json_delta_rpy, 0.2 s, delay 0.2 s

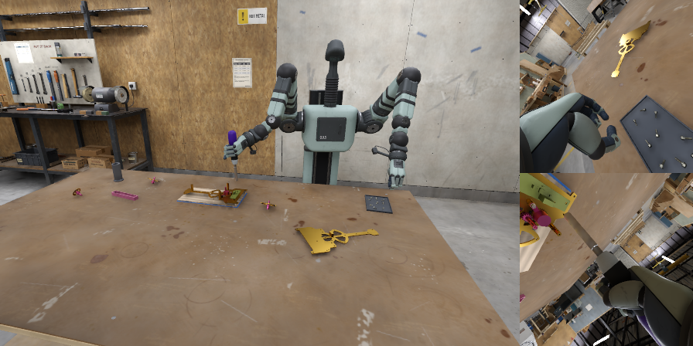R 466 -503 209, 7 -97 -22, 98 10 -16, 0, tips 30 55 86, 17 30 59, 5 30 59, -8 26 55. L 515 177 86, -2 -5 -100, -98 19 1, 5, tips 14 -27 91, 15 -52 91, 6 -36 62, -8 -34 55. Base. Camera 1568 -278 526, -94 -6 -34, -6 100 0

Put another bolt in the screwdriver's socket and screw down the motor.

{"right": {"position": {"x": 23.4, "y": 42.2, "z": -1.2}, "rotation": {"roll": 7.2, "pitch": -2.8, "yaw": 10.4}}, "left": {"position": {"x": 4.3, "y": -6.6, "z": -6.0}, "rotation": {"roll": -1.3, "pitch": 0.1, "yaw": -5.9}}}
